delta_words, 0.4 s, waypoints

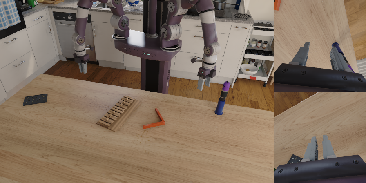R -362 707 1230, 0 100 -1, 87 0 -50, 18. L 373 665 983, -1 100 -1, 78 1 63, 58. Base. Camera 876, 0 58 81, 100 0 0

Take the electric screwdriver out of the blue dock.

R right 0 ccw 1 L right 97 up 14 away 15 ccw 28 B500500500
